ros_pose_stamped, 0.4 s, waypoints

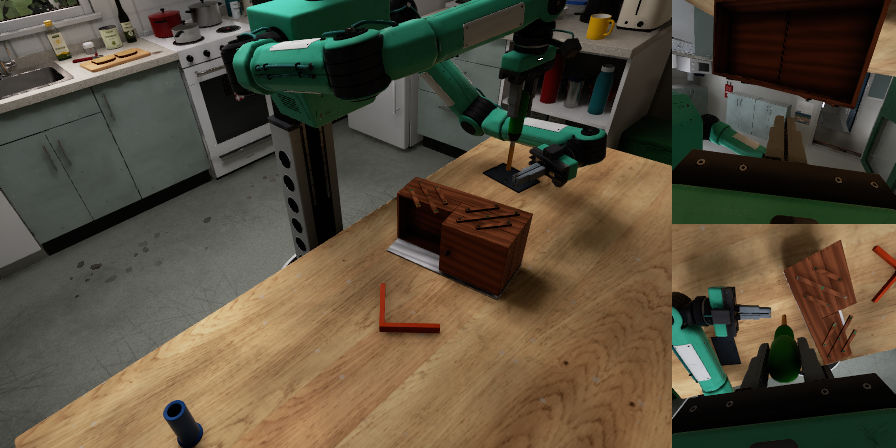R 585 92 1145, 0 0 -100, -11 -99 0, 34. L 595 134 952, -34 -93 -14, 94 -34 0, 2. Base. Camera 1002 -740 1544, -63 47 -61, 65 75 -10
right_pose: {position: {x: 0.5850, y: 0.0916, z: 1.1453}, orientation: {x: 0.998, y: -0.055, z: 0.000, w: 0.001}}
right_gripper: {position: 0.0340}
left_pose: {position: {x: 0.5946, y: 0.1344, z: 0.9520}, orientation: {x: 0.619, y: 0.435, z: -0.535, w: 0.376}}
left_gripper: {position: 0.0016}
base: {forward: 0.0000, left: 0.0000, turn_left: 0.000}

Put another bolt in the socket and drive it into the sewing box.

right_pose: {position: {x: 0.5910, y: 0.1263, z: 1.1464}, orientation: {x: 0.995, y: -0.102, z: 0.001, w: 0.002}}
right_gripper: {position: 0.0004}
left_pose: {position: {x: 0.5946, y: 0.1341, z: 0.9519}, orientation: {x: 0.619, y: 0.435, z: -0.535, w: 0.376}}
left_gripper: {position: 0.0000}
